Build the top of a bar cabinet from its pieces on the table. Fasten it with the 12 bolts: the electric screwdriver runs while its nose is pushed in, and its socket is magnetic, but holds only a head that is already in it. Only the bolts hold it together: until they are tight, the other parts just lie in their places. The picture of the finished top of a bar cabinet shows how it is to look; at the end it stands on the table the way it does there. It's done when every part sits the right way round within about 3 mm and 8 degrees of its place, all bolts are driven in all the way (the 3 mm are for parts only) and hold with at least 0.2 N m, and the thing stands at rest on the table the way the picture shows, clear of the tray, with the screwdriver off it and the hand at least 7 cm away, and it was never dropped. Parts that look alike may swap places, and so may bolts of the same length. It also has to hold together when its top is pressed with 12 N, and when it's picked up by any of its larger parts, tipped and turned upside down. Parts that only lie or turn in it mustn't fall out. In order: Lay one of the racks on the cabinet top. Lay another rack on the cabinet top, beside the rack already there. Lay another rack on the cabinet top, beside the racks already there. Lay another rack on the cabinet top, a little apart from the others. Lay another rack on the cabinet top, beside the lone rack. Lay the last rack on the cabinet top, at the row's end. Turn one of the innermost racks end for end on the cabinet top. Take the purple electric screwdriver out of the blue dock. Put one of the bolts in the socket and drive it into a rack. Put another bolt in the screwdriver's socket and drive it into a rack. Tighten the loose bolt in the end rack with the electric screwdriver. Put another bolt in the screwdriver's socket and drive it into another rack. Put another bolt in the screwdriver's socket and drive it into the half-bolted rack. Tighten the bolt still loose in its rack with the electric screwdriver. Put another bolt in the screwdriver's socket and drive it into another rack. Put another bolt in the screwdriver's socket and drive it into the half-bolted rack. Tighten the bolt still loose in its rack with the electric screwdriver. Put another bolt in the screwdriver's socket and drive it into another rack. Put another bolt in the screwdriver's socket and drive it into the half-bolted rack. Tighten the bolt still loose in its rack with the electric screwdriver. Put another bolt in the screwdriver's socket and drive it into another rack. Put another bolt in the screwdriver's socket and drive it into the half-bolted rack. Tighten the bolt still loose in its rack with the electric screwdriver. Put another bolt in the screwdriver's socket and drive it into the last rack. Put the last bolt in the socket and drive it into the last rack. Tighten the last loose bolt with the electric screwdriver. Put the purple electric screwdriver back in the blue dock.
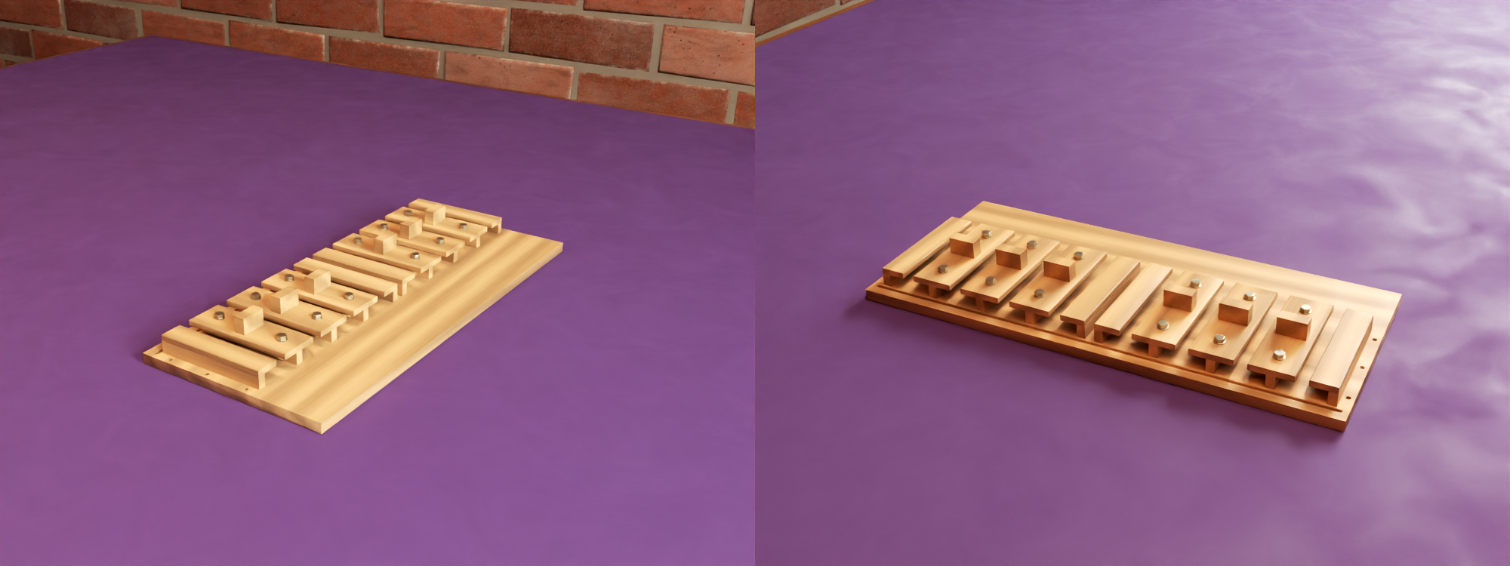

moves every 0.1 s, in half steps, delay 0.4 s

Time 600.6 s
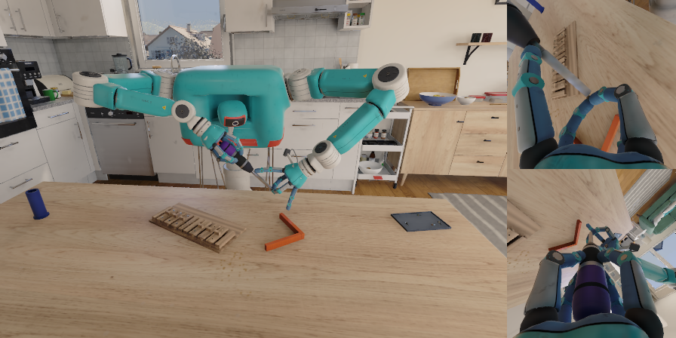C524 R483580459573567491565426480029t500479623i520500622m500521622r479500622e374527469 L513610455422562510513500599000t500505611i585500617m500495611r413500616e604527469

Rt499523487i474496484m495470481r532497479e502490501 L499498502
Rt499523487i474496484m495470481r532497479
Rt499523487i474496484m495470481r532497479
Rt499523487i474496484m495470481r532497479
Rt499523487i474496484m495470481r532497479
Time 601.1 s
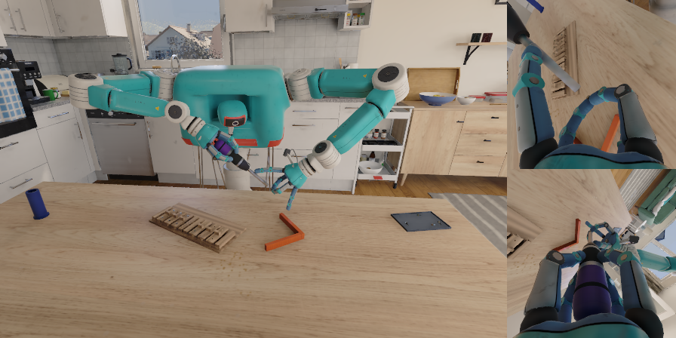C524 R480579459576564490560425474029t500479623i520500622m500521622r479500622e369528471 L513610455422562510513501599000t500505611i584500617m500495611r413500616e604527469

Rt499523487i474496484m495470481r532497479
Rt499523487i474496484m495470481r532497479 Li501500500
Rt499523487i474496484m495470481r532497479 Lr497500498
Rt499523487i474496484m495470481r532497479
Rt499523487i474496484m495470481r532497479 Li501500499
R499494502t499523487i474496484m495470481r532497479 Li503500498
Rt499523487i474496484m495470481r532497479
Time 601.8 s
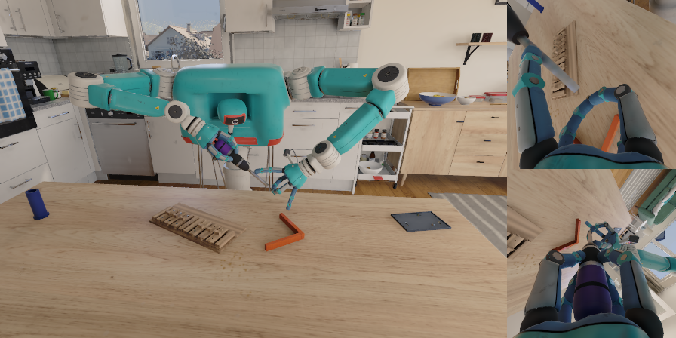C524 R480579459576565490561425474029t500479623i520500622m500521622r479500622e370527471 L513610455422562510513501599000t500505611i585500617m500495611r413500616e603526469

Rt499523487i474496484m495470481r532497479 Li501500499
Rt499523487i474496485m495470481r532497479 Li502500499
Rt499523487i474496485m495470481r532497479
Rt499523487i474496484m495470481r532497479 Li499500500
Rt499523487i474496484m495470481r532497479 Li499500500
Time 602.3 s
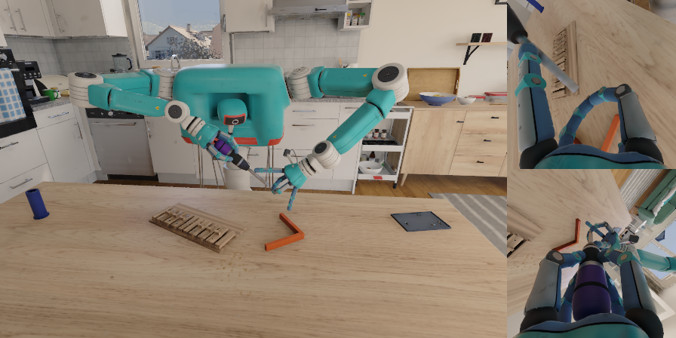C524 R480579459576564490561425474029t500479623i520500622m500521622r479500622e370527471 L513610455422562510513501599000t500505611i589500615m500495611r410500614e603526469

Rt499523487i474496484m495470481r532497479 Li499500501
Rt499523487i474496485m495470481r532497479 Li498500501
Rt499523487i474496485m495470481r532497479
Rt499523487i474496485m495470481r532497479 Li499500500
R501496502t499523487i474496484m495470481r532497479 Li499500500
R501498502t499523487i474496484m495470481r532497479
R505500504t499523487i474496484m495470481r532497479
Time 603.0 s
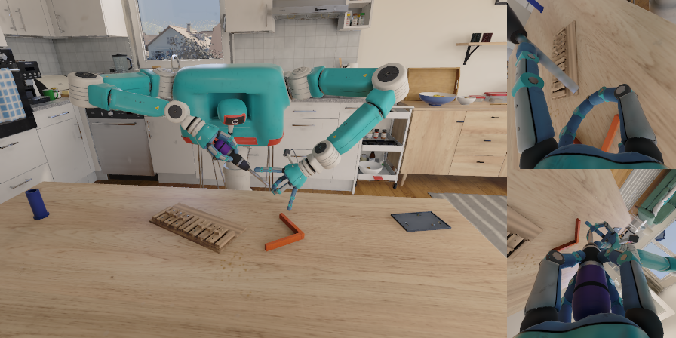C524 R480579459576564490560425474029t500479623i520500622m500521622r479500622e370527471 L513610455422562510513500599000t500505611i588500615m500495611r410500614e603526469

R508504502t499523487i474496485m495470481r532497479
R510504503500500500500t499523487i474496485m495470481r532497479
R510504503t499523487i474496485m495470481r532497479
R508502502t499523487i474496484m495470481r532497479 L502494501
R504502501t499523487i474496484m495470481r532497479
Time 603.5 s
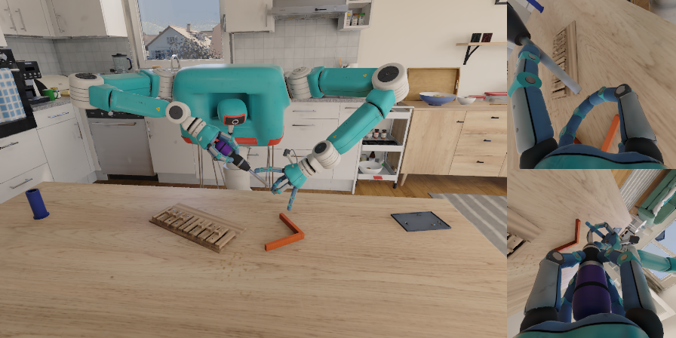C524 R481580459576564490560425474029t500479623i520500622m500521622r479500622e370528471 L513610455422562510513501599000t500505611i586500616m500495611r410500614e603526469

R501500502498498501500t499523487i474496485m495470481r532497479 L499496502
R501498504494496500500t499523487i474496485m495470481r532497479
R503494505489492501500t499523487i474496485m495470481r532497479
R501494504487488502500t499523487i474496484m495470481r532497479
R501494502485486502500t499523487i474496484m495470481r532497479
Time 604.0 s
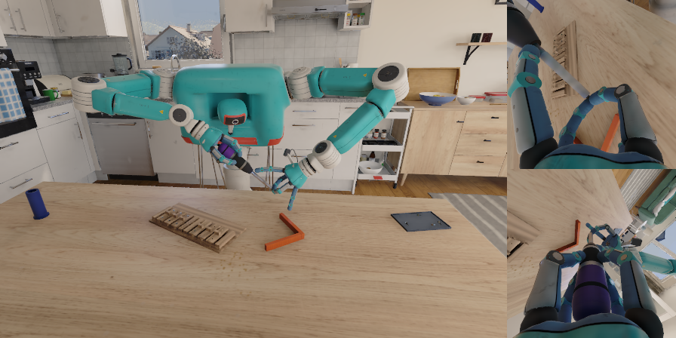C524 R483582459576565490561425474029t500479623i520500622m500521622r479500622e372530470 L513610455422562510513500599000t500505611i586500616m500495611r410500614e603526469

R500494500485486502500t499523487i474496484m495470481r532497479
R500494500485486502500t499523487i474496484m495470481r532497479
R500496500485488502500t499523487i474496484m495470481r532497479
R498496501485488502500t499523487i474496485m495470481r532497479
R497496503485486502500t499523487i474496485m495470481r532497479
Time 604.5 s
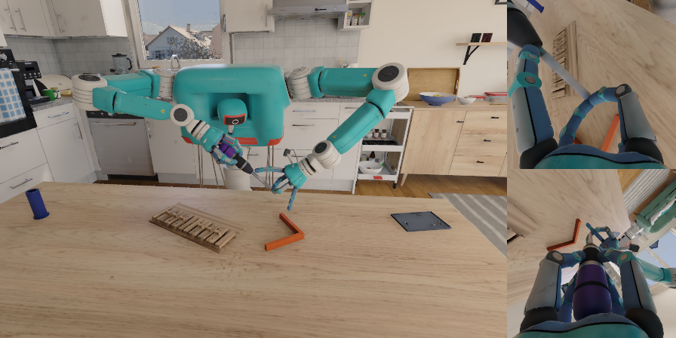C524 R483582459575565490564424488029t500479623i520500622m500521622r479500622e373529469 L513610455422562510513500599000t500505611i586500616m500495611r410500614e603526469

R499496504494494500500t499523487i474496485m495470481r532497479
R501496502507506498500t499523487i474496484m495470481r532497479
R501496502522520496500t499523487i474496484m495470481r532497479
R500496500537532494500t499523487i474496484m495470481r532497479
R500494500545538495500t499523487i474496485m495470481r532497479
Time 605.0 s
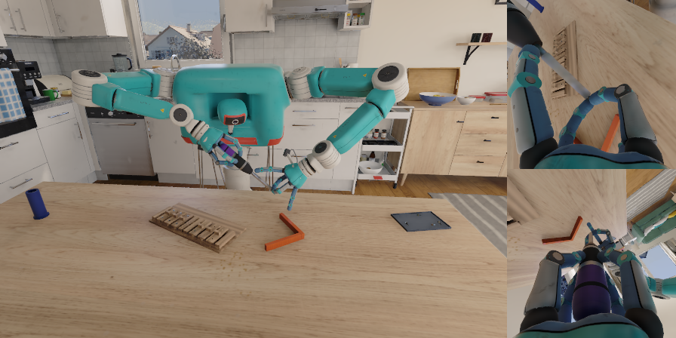C524 R483582459575565490566425506029t500479623i520500622m500521622r479500622e374525469 L513610455422562510513500599000t500505611i586500616m500495611r410500614e603526469

R500494500547540495500t499523487i474496484m495470481r532497479
R501496502546540493500t499523487i474496484m495470481r532497479
R502496501544540492500t499523487i474496484m495470481r532497479
R502494501526522497500t499523487i474496485m495470481r531497480
R504492501499498502500t499523487i474496485m495470481r531497480
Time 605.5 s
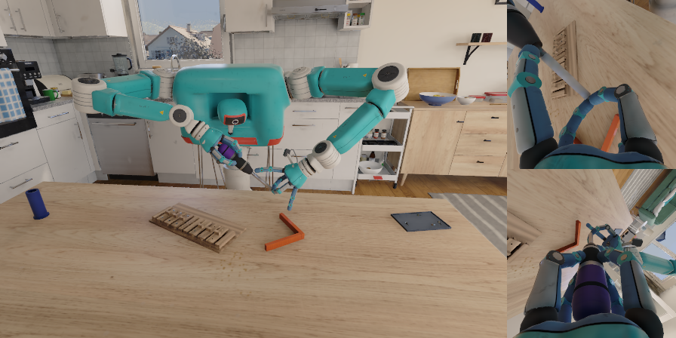C524 R483582459575565491560426468029t500479623i520500622m500521622r479500622e372531470 L513610455422562510513500599000t500506611i586500616m500495611r410500614e603526469

R505492504475478507500t499523487i474496484m495470481r532497479e512470493
R505492504460466509500t499523487i474496484m495470481r532497479
R505492504453458509500t499523487i474496484m495470481r532497479 L499496502
R505494504453456511500t499523487i474496484m495470481r532497479
R506492502453456511500t499523487i474496484m495470481r532497479
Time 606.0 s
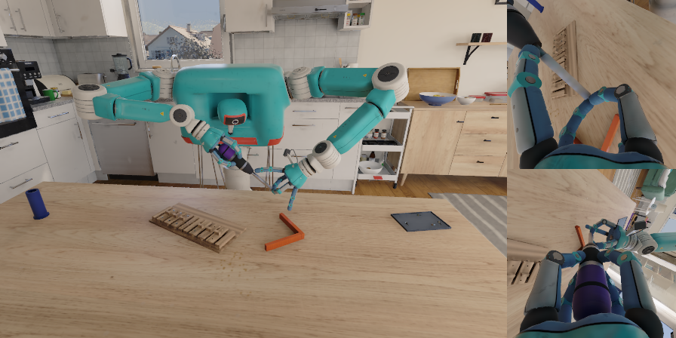C524 R483582459575566491551434444029t500479623i520500622m500521622r479500622e372536470 L513610455422562510513500599000t500506611i586500616m500495611r410500614e603526469

R508492502455456510500t499523487i474496484m495470481r532497479
R505492504471470508500t499523487i474496484m495470481r532497479
R503492503491492503500t499523487i474496485m495470482r531497480
R500492500511510499500t499523487i474496485m495470482r531497480 Li500500501
R498492499524524497500t499523487i474496484m495470481r532497479
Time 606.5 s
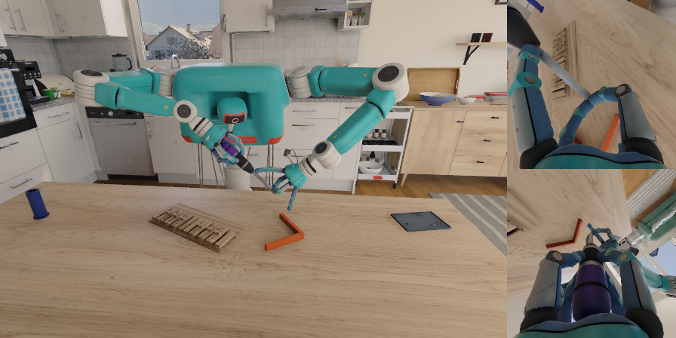C524 R485581459572569491569428499029t500479623i520500622m500521622r479500622e376525468 L513610455422562510513500599000t500506611i586500616m500495611r410500614e603526469

R496492501529530494500t499523487i474496484m495470481r532497479
R491494503529528492500t499523487i474496485m495470481r532497479
R483494501524522488500t499523487i474496484m495470481r532497479
R477494501514516487500t499523487i474496484m495470481r532497479 Li500500499
R479492502507510490500t499523487i474496484m495470481r532497479
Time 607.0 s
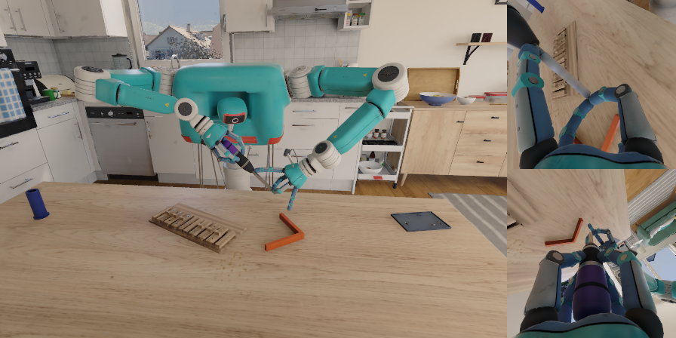C524 R485580459571570491570429495029t500479623i520500622m500521622r479500622e377523467 L513610455422562510513500599000t500506611i587500616m500495611r410500614e603526469

R487488500t499523487i474496485m495470482r531497480 Li500500499
R496488499t499523487i474496485m495470481r531497480 L501498502
Rt499523487i474496484m495470481r532497479 Li500500501
Rt499523487i474496484m495470481r532497479
Rt499523487i474496484m495470481r532497479
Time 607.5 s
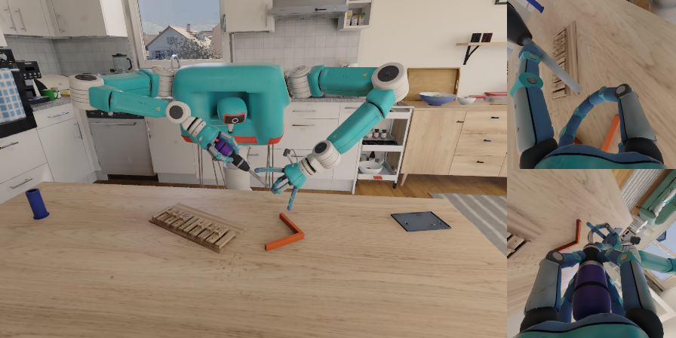C524 R480579459575565490561425473029t500479623i520500622m500521622r479500622e370528471 L513610455422562510513500599000t500506611i586500616m500495611r410500614e603526469

Rt499523487i474496485m495470482r531497480
R499496502t499523487i474496485m495470482r531497480 Li501500499
Rt499523487i474496484m495470481r532497479 Li502500498
Rt499523487i474496484m495470481r532497479
Rt499523487i474496484m495470481r532497479 Li499500500
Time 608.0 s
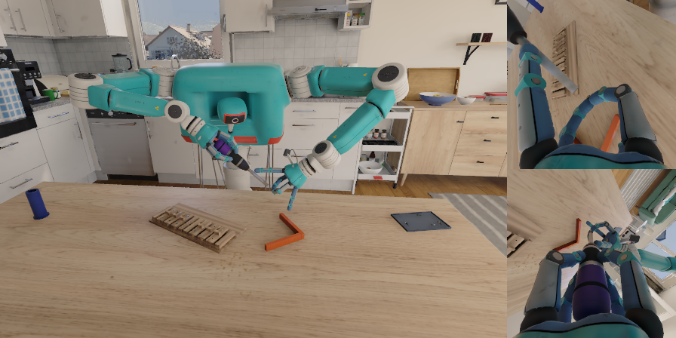C524 R480579458575565490561425474029t500479623i520500622m500521622r479500622e370528471 L513610455422562510513500599000t500506611i587500616m500495611r410500614e603526469

Rt499523487i474496485m495470482r531497480
Rt499523487i474496485m495470482r531497480
Rt499523487i474496484m495470481r532497479
Rt499523487i474496484m495470481r532497479
Rt499523487i474496484m495470481r532497479
Rt499523487i474496485m495470482r531496480
R501496502t499523487i474496485m495470482r531496480
R505500504t499523487i474496484m495470481r532496479
R507504504t499523487i474496484m495470481r532497479
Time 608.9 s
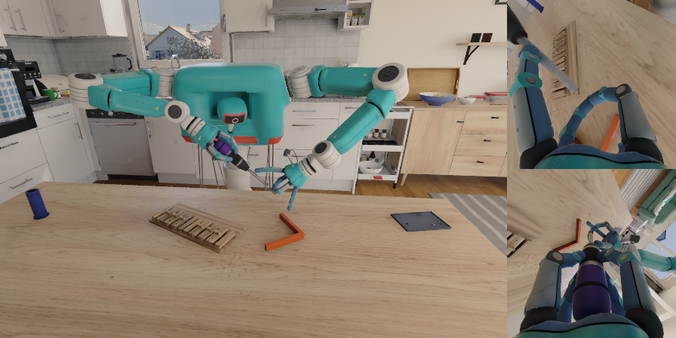C524 R480579458575565490561425474029t500479623i520500622m500521622r479500622e370528471 L513610455422562510513500599000t500506611i586500616m500495611r410500614e603526469

R509506505t499523487i474496484m495470481r532496479 Lm500503498
R509506505t499523487i474496485m495470482r531496480
R507504504t499523487i474496485m495470482r531496480
R506502502t499523487i474496484m495470481r532496479
R504500501t499523487i474496484m495470481r532496479
R503500503496498501500t499523487i474496484m495470481r532496479
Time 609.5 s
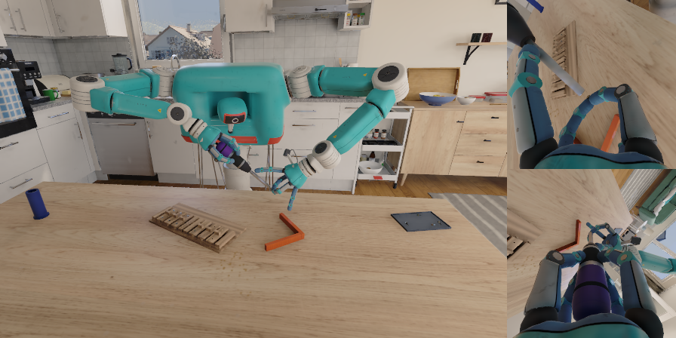C524 R481581459575565490561425473029t500479623i520500622m500521622r479500622e371530470 L513610455422562510513500599000t500506611i586500616m500495611r410500614e603526469

R501498504491492502500t499523487i474496485m495470482r531496480
R501496504487488502500t499523487i474496485m495470482r531496480 L499494502
R501494502485488502500t499523487i474496485m495470482r532496480
R501494502485488502500t499523487i474496485m495470482r532496480
R500494500485486502500t499523487i474496485m495470482r532496480 L499496502
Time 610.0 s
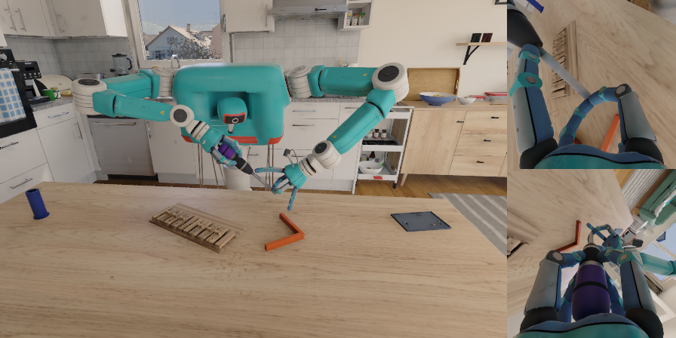C524 R483583459575565490562425476029t500479623i520500622m500521622r479500622e372532470 L513610455422562510513500599000t500506611i586500616m500495611r410500614e603526469

R501496498485486502500t499523487i474496485m495470482r531496480
R500496500485488502500t499523487i474496485m495470482r531496480
R499496502485488502500t499523487i474496485m495470482r532496480
R497496503489492501500t499523487i474496484m495470481r532496479
R497498503500500500500t499523487i474496484m495470481r532496479
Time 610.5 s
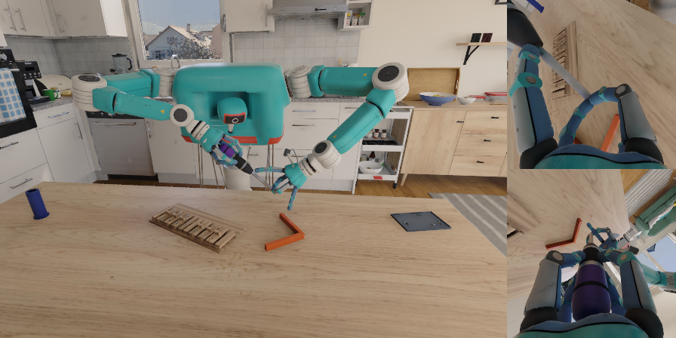C524 R483582459575565490565424494029t500479623i520500622m500521622r479500622e373529469 L513610455422562510513501599000t500506611i586500616m500495611r410500614e603526469

R499498502517514499500t499523487i474496485m495470482r532496480
R502494501535530496500t499523487i474496485m495470482r531496480
R502494501543538494500t499523487i474496485m495470482r531496480
R499496502547540495500t499523487i474496485m495470482r532496480
R500496500545540495500t499523487i474496485m495470482r532496480
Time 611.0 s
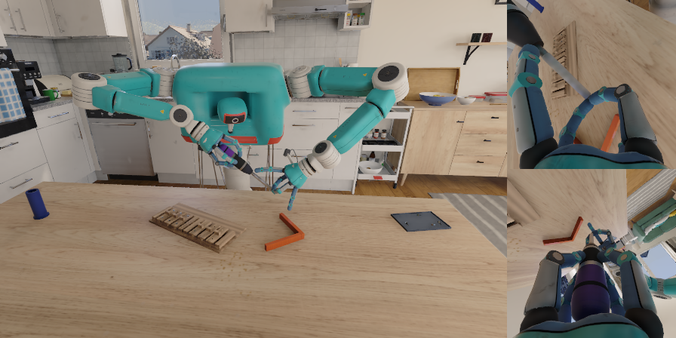C524 R482583459575565490565424501029t500479623i520500622m500521622r480500622e373527469 L513610455422562510513500599000t500506611i586500616m500495611r410500614e603526469

R502494501546540493500t499523487i474496485m495470482r532496480
R502494501530526496500t499523487i474496485m495470482r532496480
R501492502506506502500t499523487i474496485m495470482r532496480
R504490501482484505500t499523487i474496485m495470482r532496480e510476493
R505492504464468508500t499523487i474496484m495470481r532496479
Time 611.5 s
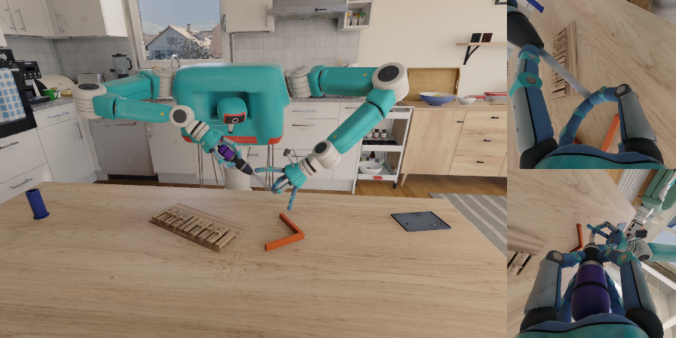C524 R483583459575565490553432450029t500479623i520500622m500521622r479500622e372535470 L513610455422562510513500599000t500506611i586500616m500495611r410500614e603526469

R506492502453458509500t499523487i474496485m495470482r532496480
R505490504451456511500t499523487i474496485m495470482r532496480
R503490503453456511500t499523487i474496485m495470482r532496480
R505490504453456511500t499523487i474496485m495470482r532496480e521452494
R504492501466468509500t499523487i474496485m495470482r532496480 L499498502m500502499
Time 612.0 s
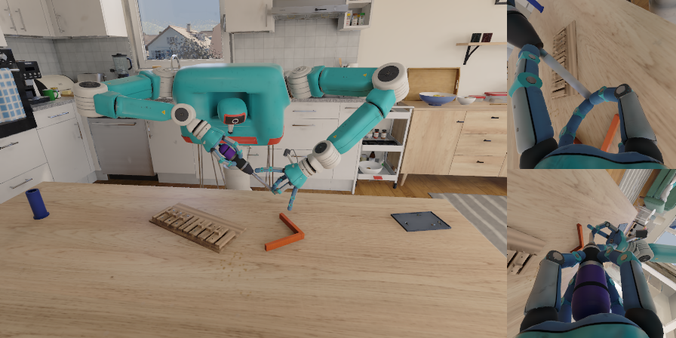C524 R484582459573567490559430460029t500479623i520500622m500521622r479500622e373534469 L513610455422562510513500599000t500506611i586500616m500495611r410500614e603526469

R502492501t499523487i474496485m495470482r532496480
R499494502508506500500t499523487i474496484m495470481r532496479 L499496502
R498490501524522497500t499523487i474496484m495470481r532496479 L500496500t500498499
R496492501531530494500t499523487i474496484m495470481r531496479
R491494502529530492500t499523487i474496485m495470482r531496480
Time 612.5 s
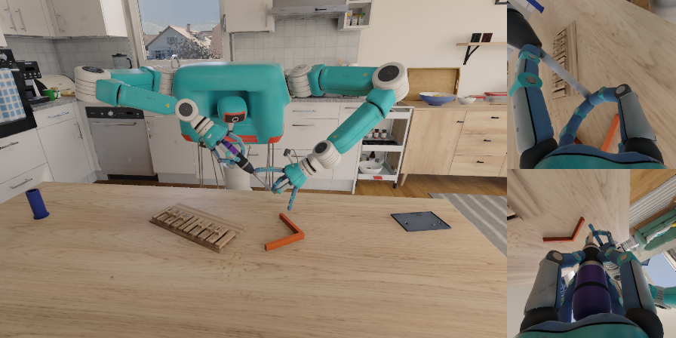C524 R485581459571570490571430511029t500479623i520500622m500521622r480500622e378523467 L513610455422562510513501599000t500505610i586500616m500496610r410500614e603526469

R483494501522524490500t499523487i474496485m495470482r531496480 L499496502
R476494503514516487500t499523487i474496484m495470481r532496479
R479490502510508488500t499523487i474496484m495470481r532496479
R488488499t499523487i474496484m495470481r532496479
R496488499t499523487i474496485m495470481r531496480
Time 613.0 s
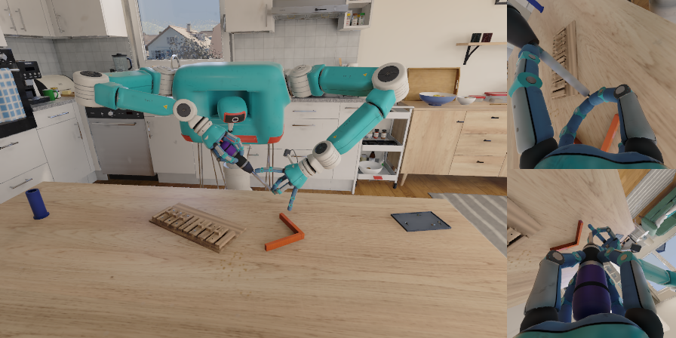C524 R483580459572569490567428481029t500479623i520500622m500521622r479500622e376526468 L513610455422562510513500599000t500505611i586500616m500496610r410500614e603526468

Rt499523487i474496484m495470481r531496480
R499494502t499523487i474496485m495470482r531496480
Rt499523487i474496484m495470481r532496479
Rt499523487i474496484m495470481r532496479
Rt499523487i474496485m495470481r531496480
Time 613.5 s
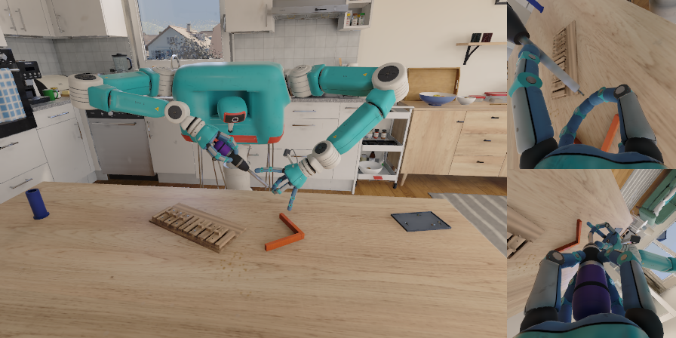C524 R480579458575565490561426473029t500479623i520500622m500521622r479500622e370528471 L513610455422562510513500599000t500505611i586500616m500496610r410500614e603526468

Rt499523487i474496485m495470481r531496480
Rt499523487i474496485m495470481r531496480
Rt499523487i474496484m495470481r532496479
Rt499523487i474496484m495470481r532496479
Rt499523487i474496484m495470481r531496479
R497496503t499523487i474496485m495470481r531496480 L501496502t500499499i501500500r499500499
R489498503t499523487i474496485m495470481r531496480 L506492502t500502500i504500498m500498500r498500498
R479500500499500502500t499523487i474496484m495470481r532496479 L513486500t500506501i508500495m500493501r497500497
R469494493500500513500t499523487i474496484m495470481r532496479 L523480499t500508501i508500493m500491501r496500496
R463486485503500524500t499523487i474496484m495470481r531496479 L536480498497504497500r496500497e511470518
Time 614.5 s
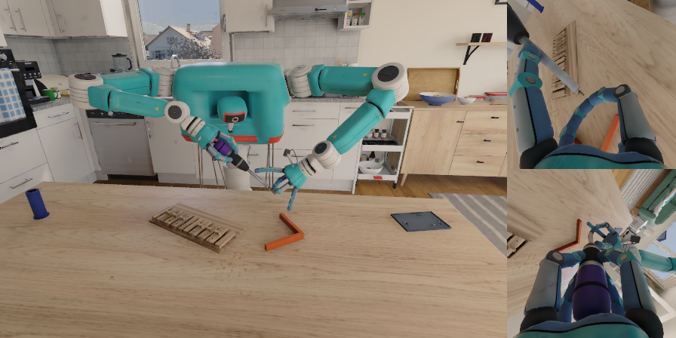C524 R480579458575565490561426473029t500479623i520500622m500521622r479500622e370528471 L513610455422562510513500599000t500505611i586500616m500496610r410500614e603526468

R460476472504500537500t499523487i474496485m495470481r531496480 L556486495489510495500i503500497
R461474463505500547500t499523487i474496485m495470481r531496480 L569492491479514492500
R468474461506500550500t499523487i474496484m495470481r532496479e550430486 L585500487472520488500r497500497
R471484462508500550500t499523487i474496484m495470481r532496479 L595508488472526483500r497500497
R473490459506500550500t499523487i474496484m495470481r532496479 L599510490472530483500r497500497e523488542
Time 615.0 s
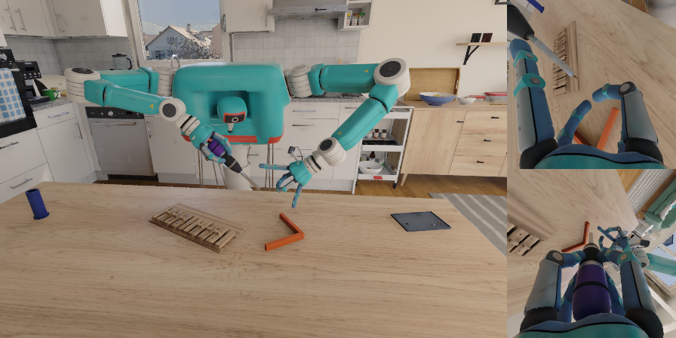C524 R473579456569572491568432472029t500479623i520500622m500521622r480500622e368522473 L518607454423563510514501599009t500512611i593500611m500489611r410500614e605522472

R473498459506500550500t499523487i474496485m495470482r531496480 L599512490472530483500r496500496
R478502462505500547500t499523487i474496485m495470481r531496480e576478483 L601510490472530483500
R484508468505500541500t499523487i474496485m495470481r532496479 L601508490472532481500
R489520480502500528500t499523486i474496484m495470481r532496479 L600510492474532482500
R493524488500500515500t499523486i474496484m495470481r532496479 L599510490476532483500
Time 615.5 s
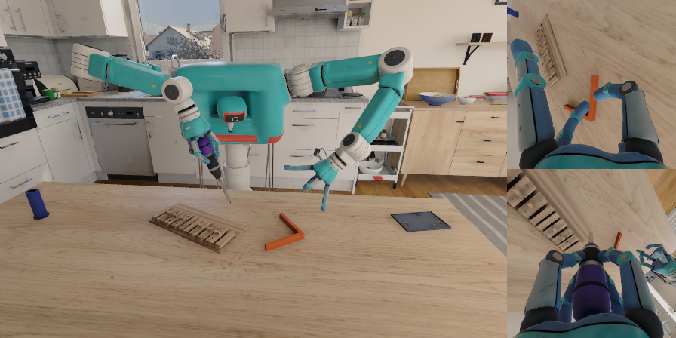C524 R463576446531595496590470470029t500479623i520500622m500521622r480500622e380507469 L541608451433573509535521591013t500513611i593500612m500487611r408500612e612516482

R497520497t499524486i474496484m495470481r532496479 L597510489476534483500
R499510502t499523487i474496484m495470481r532496479 L597510489478536481500
R501500502500500500500t499523487i474496484m495470481r532496479 L600510488478536481500
Rt499523487i474496484m495470481r532496479 L598510487480536482500
Rt499523487i474496484m495470481r532496479 L597510489482536482500
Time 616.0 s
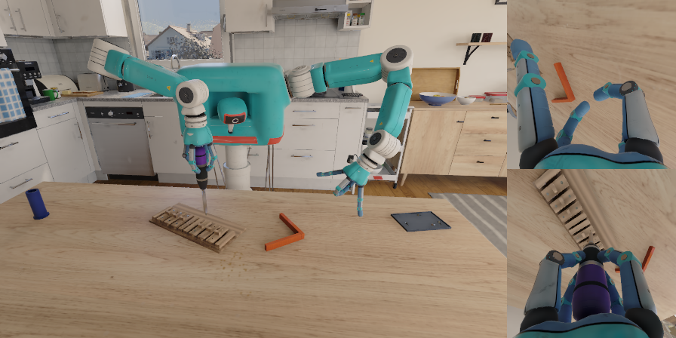C524 R459581438500600500595500469029t500479623i520500622m500521622r480500622e395506465 L569612448447585506563534570013t500513611i593500612m500487611r408500612e616514491

Rt499523487i474496484m495470481r532496479 L597510489483536480500
Rt499523487i474496484m495470481r532496479 L600510488483538480500
Rt499523487i474496484m495470481r532496479 L600510488487538481500
Rt499523487i474496484m495470481r532496479 L599510490489538480500
Rt499523487i474496484m495470481r532496479 L599510490489540480500e496512484
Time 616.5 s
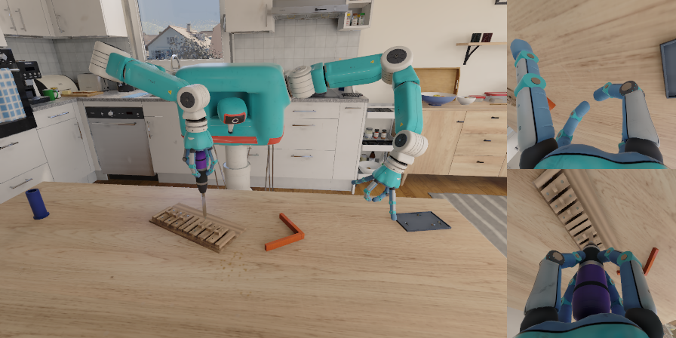C524 R459583438500600500595500469029t500479623i520500622m500521622r480500622e395507465 L595616445464593504587532538013t500513611i593500612m500487611r408500612e617515494

Rt499523487i474496484m495470481r532496479 L599508490489540480500
Rt499523487i474496484m495470481r532496479 L597508489491540481500
Rt499523487i474496484m495470481r532496479 L595510490493538481500
Rt499523487i474496484m495470481r532496479 L582510491495534482500
R499494502t499523487i474496484m495470481r532496479 L558506494496524486500
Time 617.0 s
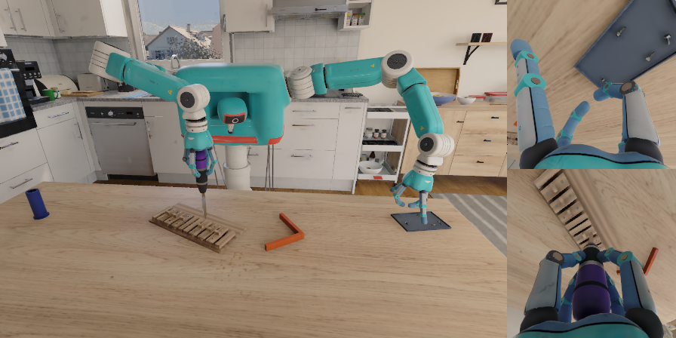C524 R459583438500600500595500469029t500479623i520500622m500521622r480500622e395507465 L623620441482598502598518501013t500513611i593500612m500487611r408500612e617518492

Rt499523487i474496484m495470481r532496479 L537500496498514491500
Rt499523487i474496484m495470481r532496479 L517498499499506496500
Rt499523487i474496484m495470481r532496479
Rt499523487i474496484m495470481r532496479
Rt499523487i474496484m495470481r532496479
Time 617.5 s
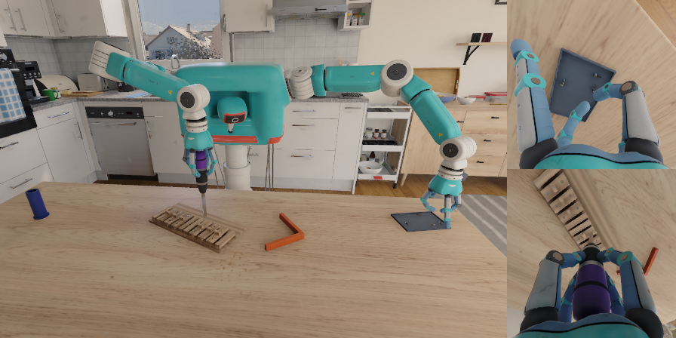C524 R459583438500600500595500469029t500479623i520500622m500521622r480500622e395507465 L646623438498600500595502469013t500513611i593500612m500487611r408500612e616525488

Rt499523487i474496484m495470481r532496479
Rt499523487i474496484m495470481r532496479
Rt499523487i474496484m495470481r532496479
Rt499523487i474496484m495470481r532496479
Rt499523487i474496484m495470481r532496479
Rt499523487i474496484m495470481r532496479
Rt499523487i474496484m495470481r532496479
Rt499523487i474496484m495470481r532496479
